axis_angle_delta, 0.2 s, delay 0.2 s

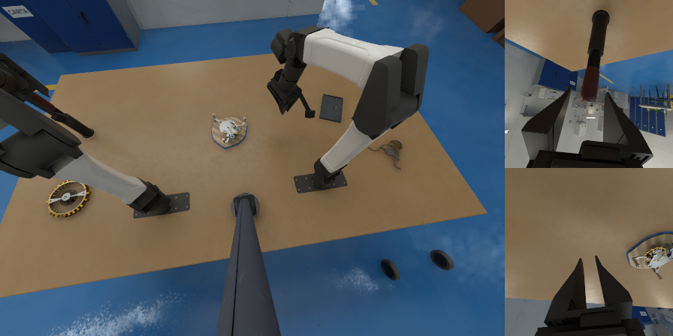R 326 -203 111, 19 11 -98, -49 87 0, 23. L 395 599 216, 55 49 -68, -67 74 -1, 58. Camera -103 -9 621, 38 -6 -92, -15 -99 0

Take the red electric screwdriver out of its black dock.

right rotation: 0.03 0.64 0.77 0.1; gripper: 2.3
left position: 0.7 1.7 -1.1; rotation: 0.95 0.13 0.27 0.8
